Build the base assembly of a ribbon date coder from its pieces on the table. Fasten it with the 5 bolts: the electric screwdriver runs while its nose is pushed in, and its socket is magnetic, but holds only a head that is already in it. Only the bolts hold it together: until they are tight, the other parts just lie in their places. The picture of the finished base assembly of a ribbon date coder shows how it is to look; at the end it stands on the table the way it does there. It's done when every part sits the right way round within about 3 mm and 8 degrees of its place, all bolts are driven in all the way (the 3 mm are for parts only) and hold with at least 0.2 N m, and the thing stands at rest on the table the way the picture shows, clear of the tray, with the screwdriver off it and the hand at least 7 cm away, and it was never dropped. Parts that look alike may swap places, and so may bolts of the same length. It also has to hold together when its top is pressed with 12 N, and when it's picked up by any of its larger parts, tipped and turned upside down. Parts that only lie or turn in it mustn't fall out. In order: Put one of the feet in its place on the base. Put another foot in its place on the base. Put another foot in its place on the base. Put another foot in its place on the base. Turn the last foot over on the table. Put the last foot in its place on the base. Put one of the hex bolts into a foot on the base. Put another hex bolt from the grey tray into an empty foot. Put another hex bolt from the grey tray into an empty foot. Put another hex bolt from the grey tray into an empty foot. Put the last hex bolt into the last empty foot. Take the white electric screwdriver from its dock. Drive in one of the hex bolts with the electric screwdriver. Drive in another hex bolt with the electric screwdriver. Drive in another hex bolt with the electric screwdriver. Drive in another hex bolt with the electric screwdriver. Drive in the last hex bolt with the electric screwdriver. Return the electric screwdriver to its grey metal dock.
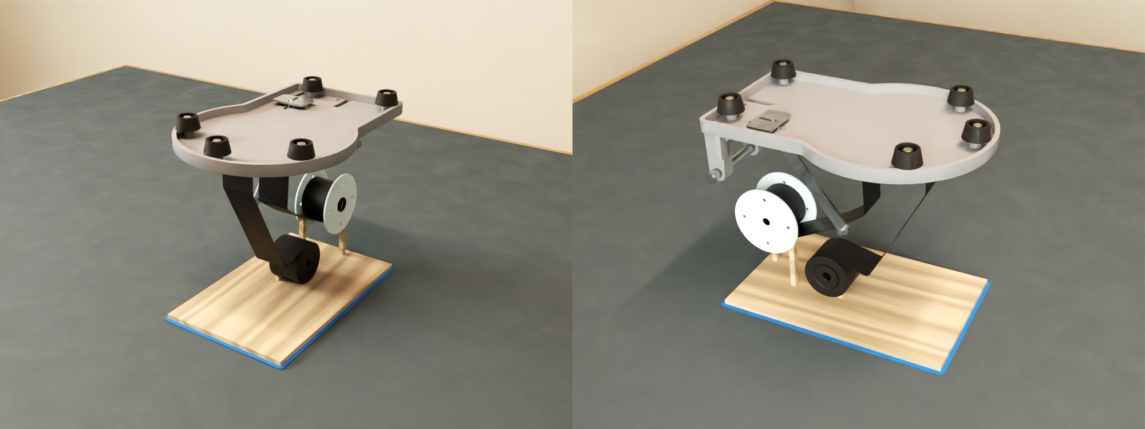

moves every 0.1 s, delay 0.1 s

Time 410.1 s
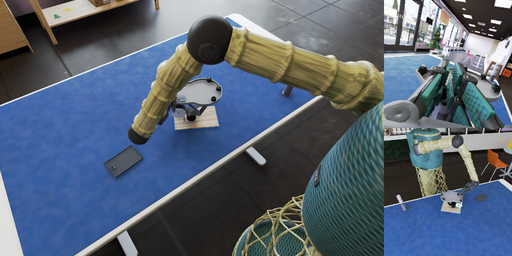C552 R474689437549496587587500451008e507588380

hold
hold
hold
hold
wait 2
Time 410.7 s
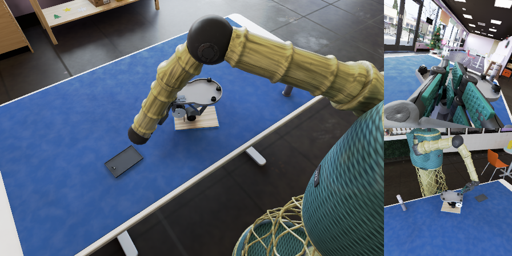C552 R474689437549496587587500451008e507588380

hold
hold
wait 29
R500500500500500500514
R500500500500500500507
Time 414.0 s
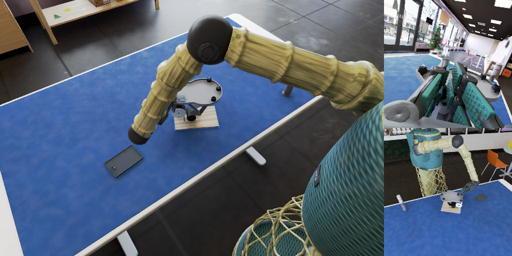C552 R474689437549496587587500451008e507588380

hold
hold
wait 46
R500499499
R500493499
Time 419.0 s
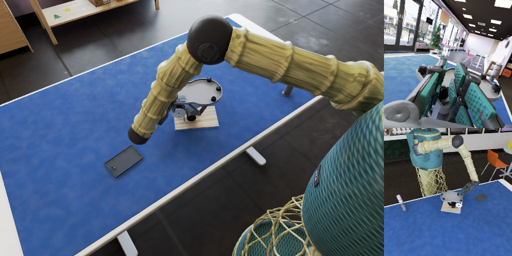C552 R474689437549496587587500451015e507588380

R499486499e504488501
R491481492498500501500
R480481482496500502500
R472486474489500505500e505484497
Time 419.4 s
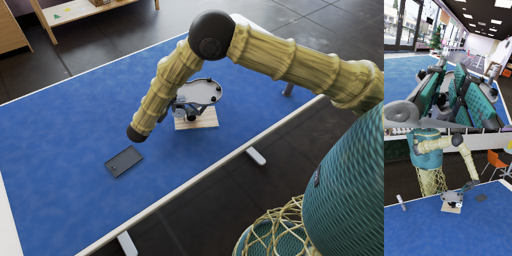C552 R472684435549497587587500451015e508584380

R470493471482500509507
R473496477477500512500e512475517
R477500481475499513500
R479503483475499513500e516477531
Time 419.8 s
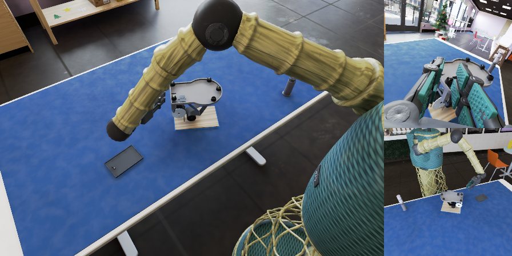C552 R461680425548518586587499451023e511575381

R479505482474499513500
R479508483474499514500
R479509484474499514500e517491539
R481510485475495512500
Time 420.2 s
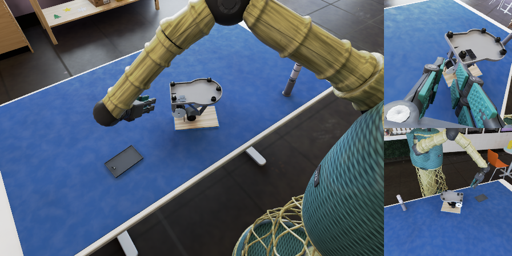C552 R451682416538561570588498453022e517567394

R482510488477489511500
R484510489480484508500e518495538
R486508490482479506500
R487509492484476504500
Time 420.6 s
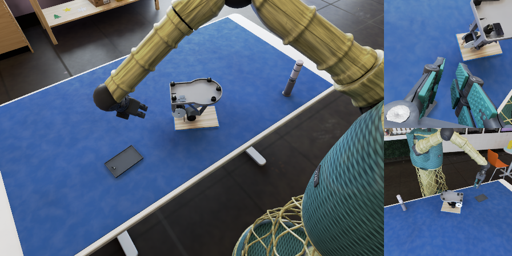C552 R442686410518585549595498467022e524565409

R487508494486475503500e514506533
R488507494488474501500
R489507494490474500500e511512528
R489507493491473500500
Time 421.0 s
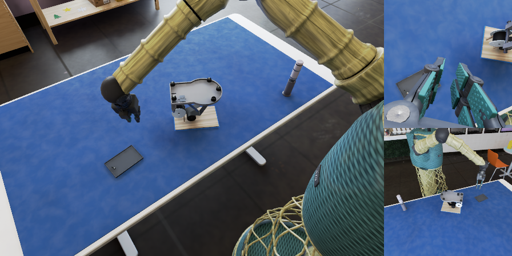C552 R436689407500594534600499504022e530567422

R488507493492472499500
R488507493494472498500e504518519
R489507493495473498500
R490506492495472498500
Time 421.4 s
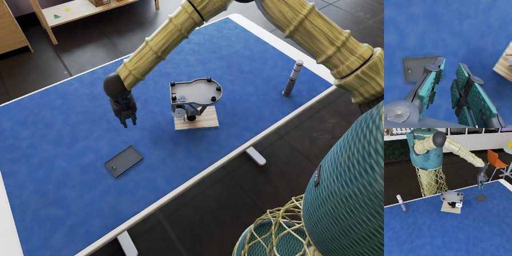C552 R431692404491597521590499544022e532574431

R490506491496472498500e501519513
R491506490497472498500
R491507489498472498500
R490507489499472498500e496519505
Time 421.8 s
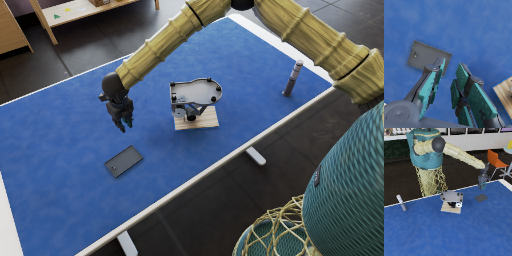C552 R427695400488599510564500577022e532582436

R490506489499473499500
R492507489499472499500
R492506489500472500500e497517502
R493506489500472500500
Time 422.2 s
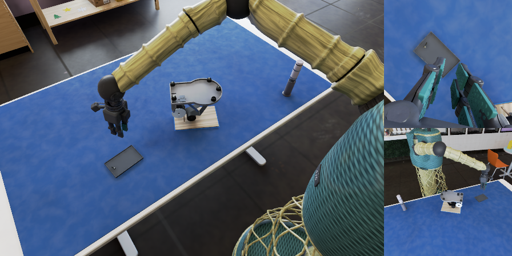C552 R423697396487599503527500596022e530589437

R493506489500472500500
R494506489500472500500e496516501
R495506488500472501500
R496507490500472501500
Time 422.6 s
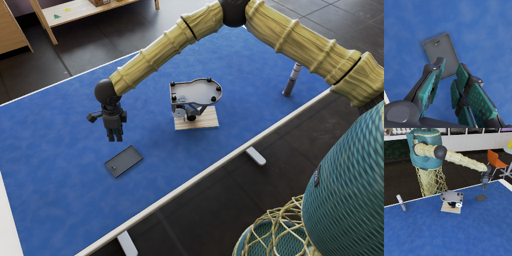C552 R420700391487599499490500599022e528596437

R496506490500472500500e497517500
R496507490500472500500
R497508490500472500500
R497507490500472500500
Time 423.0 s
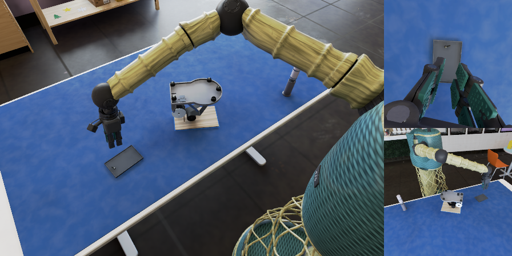C552 R418703386489599493445500584022e527603437

R499508490500472500500e496518498
R498508491499472500500
R498508492499472500500
R498507492500472500500
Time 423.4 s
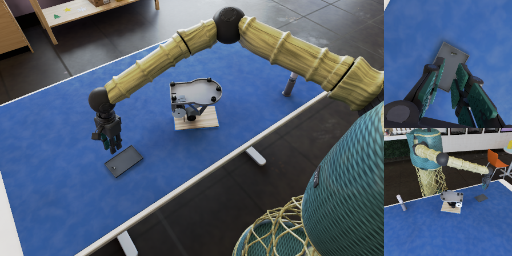C552 R417707382493599488415500553022e525610436

R500508492501472500500e495514495
R500508493500472501500
R500509496500472501500
R500510496500472500500
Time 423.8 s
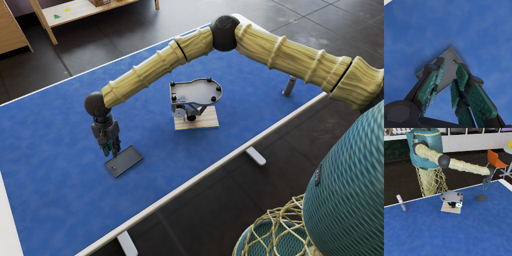C552 R416710379498599486401500514022e522616433

R500508496500472500500e495513493
R500508496500472500500
R501510498500473500500
R500510498500472500500e495512492
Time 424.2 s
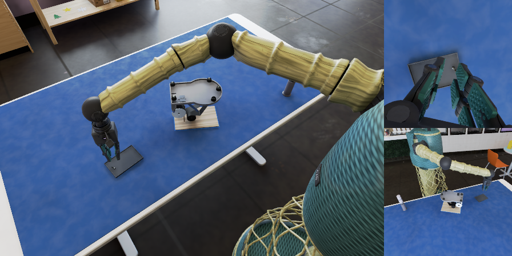C552 R416714378504599487404500471022e520621430

R500511498500472500500
R499512498500472500500
R498512499500472500500
R498518497500472500500e494516487
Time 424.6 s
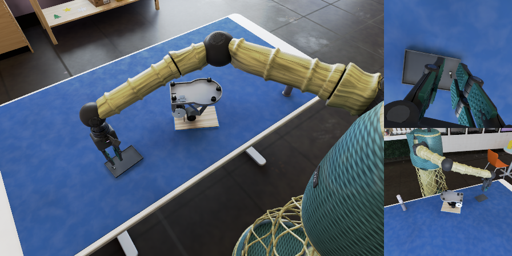C552 R416719377509599489424500435022e518626426

R497523496501473501500
R497528497501480501500
R498530497500489500500
R499524498500496500500
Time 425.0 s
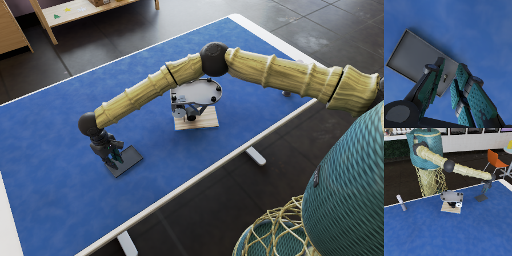C552 R415729376512599493454500411022e515633420

R500518499e499514495
R500510500
hold
hold
